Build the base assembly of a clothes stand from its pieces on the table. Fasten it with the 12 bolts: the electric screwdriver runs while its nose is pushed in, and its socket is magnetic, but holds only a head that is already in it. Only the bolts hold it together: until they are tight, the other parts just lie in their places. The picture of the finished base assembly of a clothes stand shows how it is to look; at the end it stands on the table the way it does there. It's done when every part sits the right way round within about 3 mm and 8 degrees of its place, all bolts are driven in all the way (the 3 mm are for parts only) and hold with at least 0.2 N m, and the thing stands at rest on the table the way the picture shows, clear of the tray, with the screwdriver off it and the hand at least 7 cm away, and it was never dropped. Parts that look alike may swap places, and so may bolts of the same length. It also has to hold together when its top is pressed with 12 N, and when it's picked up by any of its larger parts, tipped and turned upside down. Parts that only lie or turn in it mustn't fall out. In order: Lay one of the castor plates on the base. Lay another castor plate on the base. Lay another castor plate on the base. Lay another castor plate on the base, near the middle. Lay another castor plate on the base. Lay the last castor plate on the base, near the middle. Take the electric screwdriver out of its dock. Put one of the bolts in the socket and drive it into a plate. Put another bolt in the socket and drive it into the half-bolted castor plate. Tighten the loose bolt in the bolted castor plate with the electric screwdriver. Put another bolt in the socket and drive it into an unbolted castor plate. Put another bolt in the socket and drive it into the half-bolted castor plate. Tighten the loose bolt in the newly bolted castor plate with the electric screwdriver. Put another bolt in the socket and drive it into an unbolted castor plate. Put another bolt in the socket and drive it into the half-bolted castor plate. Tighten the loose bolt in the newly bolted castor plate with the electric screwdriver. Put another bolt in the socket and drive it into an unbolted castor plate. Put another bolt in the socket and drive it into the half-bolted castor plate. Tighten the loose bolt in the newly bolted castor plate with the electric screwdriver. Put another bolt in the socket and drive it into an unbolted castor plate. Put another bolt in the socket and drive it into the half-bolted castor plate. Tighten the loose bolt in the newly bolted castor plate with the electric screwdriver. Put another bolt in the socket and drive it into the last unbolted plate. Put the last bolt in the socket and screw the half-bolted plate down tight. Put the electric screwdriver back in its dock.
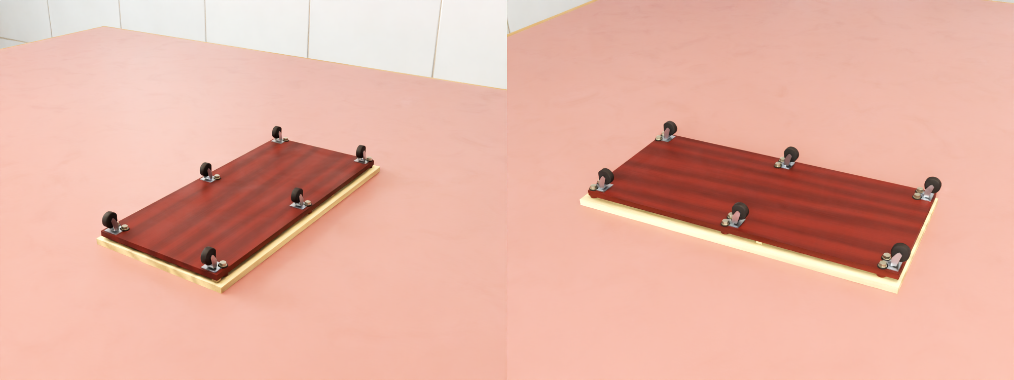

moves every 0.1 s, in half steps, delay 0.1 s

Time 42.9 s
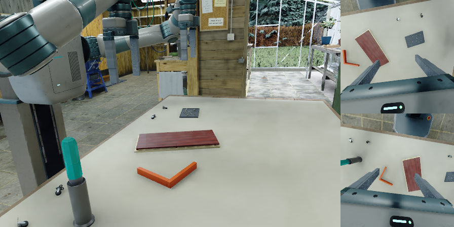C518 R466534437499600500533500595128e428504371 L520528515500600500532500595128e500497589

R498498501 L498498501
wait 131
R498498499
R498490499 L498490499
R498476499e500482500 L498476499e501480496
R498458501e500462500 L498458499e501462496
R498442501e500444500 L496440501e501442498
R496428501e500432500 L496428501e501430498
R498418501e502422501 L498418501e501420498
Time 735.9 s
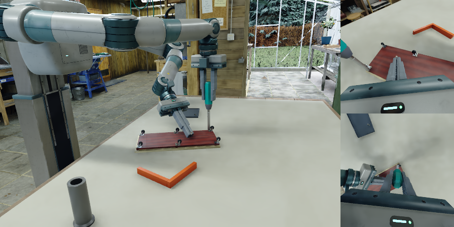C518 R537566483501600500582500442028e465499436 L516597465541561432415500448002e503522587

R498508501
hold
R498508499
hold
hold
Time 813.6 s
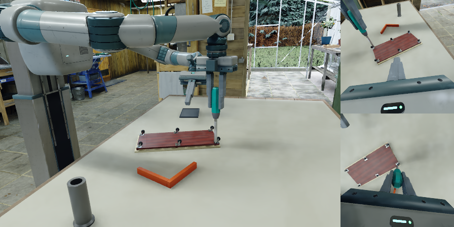C518 R538565451500600500582500442028e458498421 L516576507474562426405500532000e489530629

R494502500
R490502497
R492502493
R494502492
R498502493
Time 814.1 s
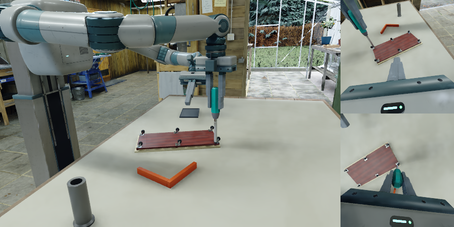C518 R538565451501600500582499442028e458498420 L516576507474562426405500532000e489530629

R501502498
R499502502
R497502503
R495502503
R496500501
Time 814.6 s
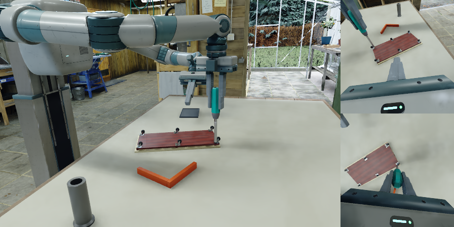C518 R538566451500600500582500442028e458498421 L516576507474562426405500532000e489530629

R496500499
R497500497
hold
hold
hold
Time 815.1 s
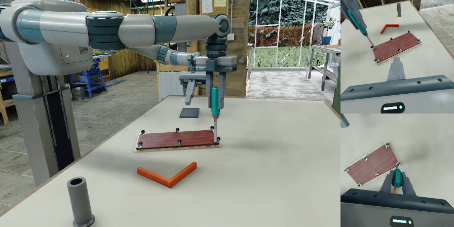C518 R538565451500600500582500442028e458498420 L516576507474562426405500532000e489530629

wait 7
R496502499
R496502501
R498502501
R496502501
R494502500
R494502498
R495502496
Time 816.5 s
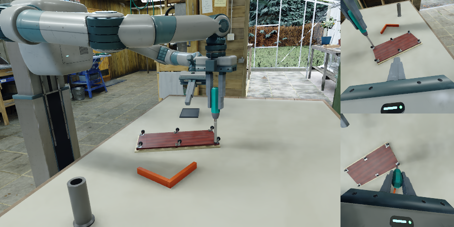C518 R538566451501600500582499442028e458498420 L516576507474562426405500532000e489530629

R499500496
R501500498
R500500500
R499500504
R495502503
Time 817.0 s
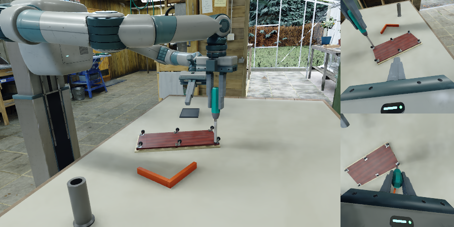C518 R538565451500600500582500442028e458498421 L516576507474562426405500532000e489530629

R493502502
R492502498
R495500496
R497500495
R499500498
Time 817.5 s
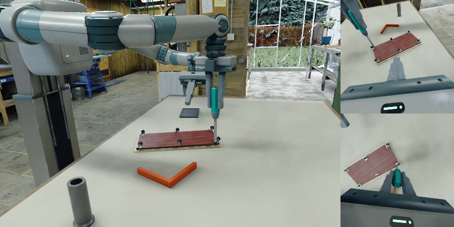C518 R538565451501600500582499442028e458498420 L516576507474562426405500532000e489530629

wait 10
R498498499
R498496499
hold
hold
R496500499
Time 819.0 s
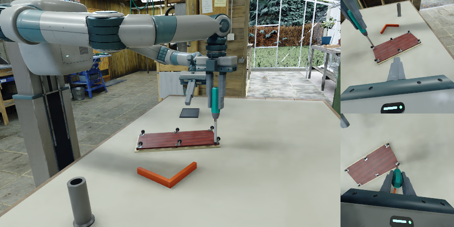C518 R538565451500600500582500442028e458498420 L516576507474562426405500532000e489530629

R497502497
hold
R495504496
R497504497
R499504496
R501502498
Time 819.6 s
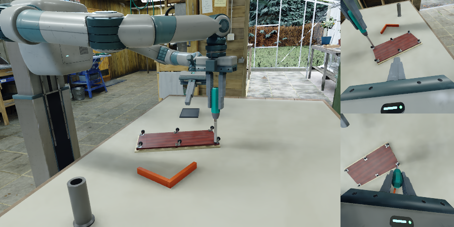C518 R538566451501600500582500442028e458498420 L516576507474562426405500532000e489530629

R500502500
R498502501
R495502503
R494502500
R493502496
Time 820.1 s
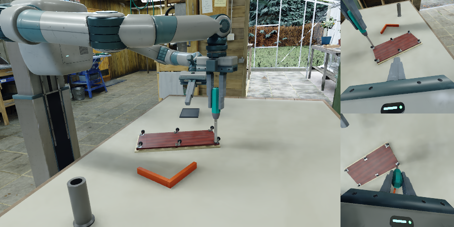C518 R538566451500600500582500442028e458498421 L516576507474562426405500532000e489530629

R496502493
R498502493
R501502496
R502502501
R499502502
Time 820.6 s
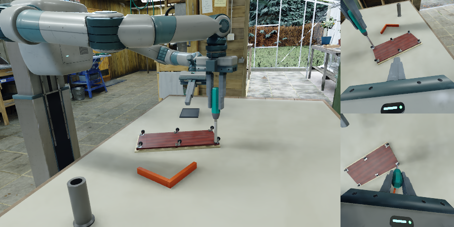C518 R538566450500600500582500442028e458498421 L516576507474562426405500532000e489530629

R496500501
R494500498
hold
hold
hold
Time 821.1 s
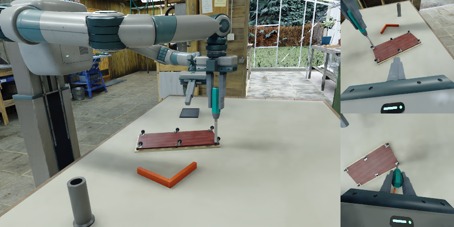C518 R538565451501600500582500442028e458498420 L516576507474562426405500532000e489530629

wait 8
R496500501
R493498502
R493498504
R493498502
R494500500
R496502499
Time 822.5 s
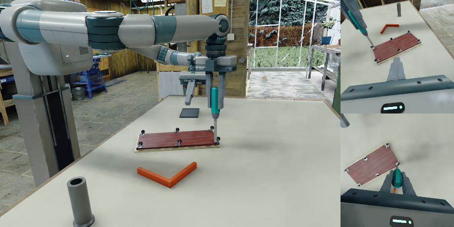C518 R538566451501600500582499442028e458498420 L516576507474562426405500532000e489530629

R498502499
R500502500
R499502502
R497500503
R495500503
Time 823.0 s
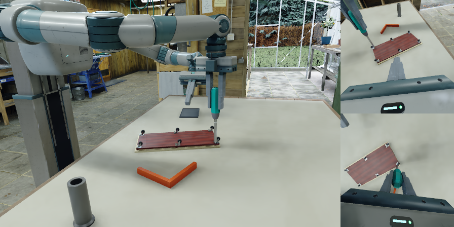C518 R538566451500600499582500442028e458498421 L516576507474562426405500532000e489530629

R493500502
R494502498
R497502497
R499502498
R502502501
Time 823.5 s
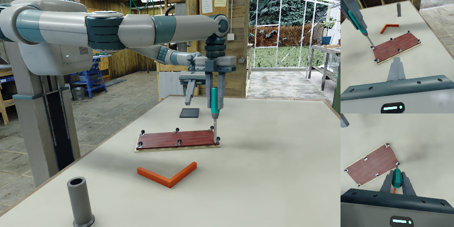C518 R538566451501600500582499442028e458498420 L516576507474562426405500532000e489530629

R501502504
R498502506
R494502505
R491502502
R494502500
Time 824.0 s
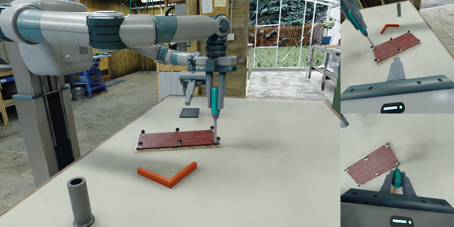C518 R538566451500600499582499442028e458498421 L516576507474562426405500532000e489530629

R496502499
hold
hold
hold
hold
hold
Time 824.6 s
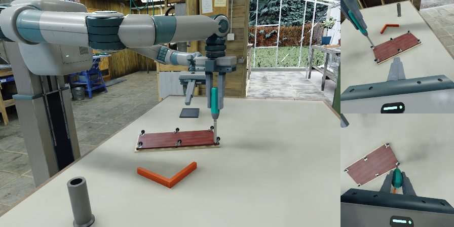C518 R538566451501600499582499442028e458498420 L516576507474562426405500532000e489530629

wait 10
L498500493
R498502499 L497502474
R499502498 L498508449
L499514416
R499504498 L500520392
R498506499 L497520374e531520388
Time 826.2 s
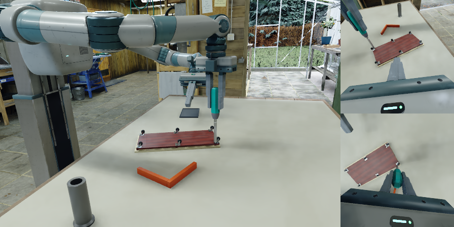C518 R538566451500600500582500442028e458498420 L517578499474562426405500533000e491533620

R498508499 L496522365
L497522362
R498508501 L498524364
L499526377
L495530394
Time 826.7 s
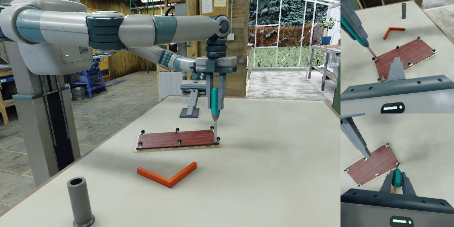C518 R538566451500600500582500442028e458498421 L517583473474562426406499533000e496537596

R501504502499500502500 L492536421
R505504506497500503500 L490542441e495518438
R508504509494500507500 L490546457
R507506510493500508500 L491544468
R508506509493500508500 L493536481
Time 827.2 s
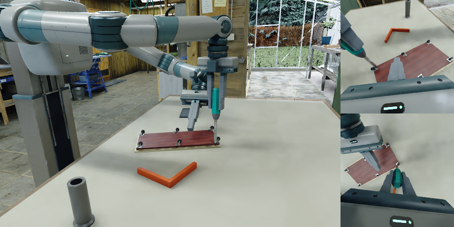C518 R539566452497600498582501442028e461498426 L515590459474562426406500533000e495541584

R506506508494500507500 L495528490
R503506505 L497520497
L499516498
L500510500
R498506499 L500508500
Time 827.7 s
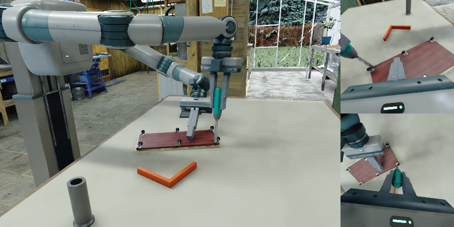C518 R540567453493600494582502442028e463497431 L515596457474562426405500533000e494543582

R499506498 L499508502
L499508502
R499508498 L498508501
L498510501
hold
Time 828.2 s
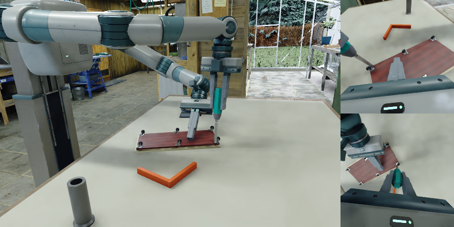C518 R540567453493600494582502442028e463497432 L515597457475561425405500532000e493544582

R498508499
hold
R500508500
hold
hold
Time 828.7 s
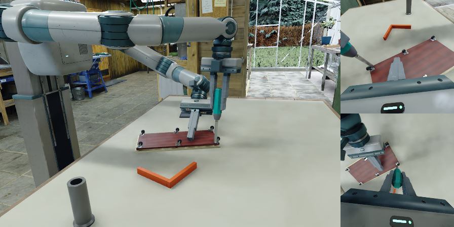C518 R540567453493600494582502442028e463497432 L515597457474561425405500532000e493544582

hold
hold
hold
hold
hold
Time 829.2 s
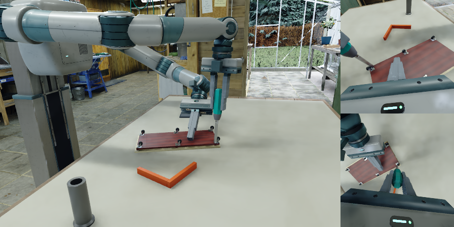C518 R540567453493600494582502443028e464497432 L515597457474561425405500532000e493544582

hold
hold
hold
hold
hold
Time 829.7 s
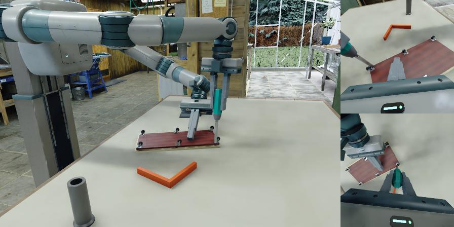C518 R540567453493600494582502442028e464497432 L515597457474561425405500532000e493544582

hold
hold
hold
hold
hold
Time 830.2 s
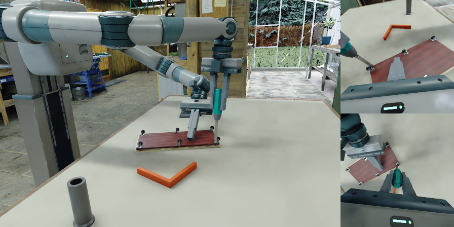C518 R540567453493600494582502442028e464497432 L515597457474561425405500532000e493544582

hold
hold
hold
hold
hold
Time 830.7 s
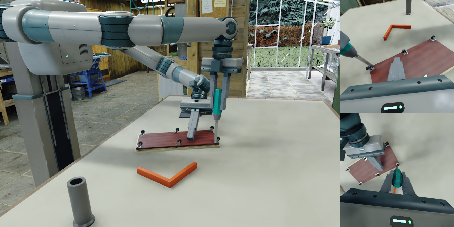C518 R540567453493600494582502442028e464497432 L515597457474561425405500532000e493544582

hold
hold
hold
hold
hold
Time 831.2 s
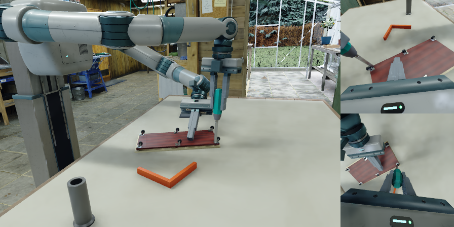C518 R540567453493600494582502442028e464497432 L515597457474561425405500532000e493544582

R499506498
R497502497503500497500
R493498496504500495500
R492496493506500493500
R492494493507500492500
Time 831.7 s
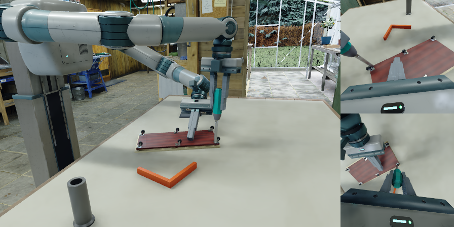C518 R540567452494600495582502442028e463497431 L515597457474561425405500532000e493544582

R492492493507500492500
R491488495507500492500
R490486497
R491484502504500493500
R491486508
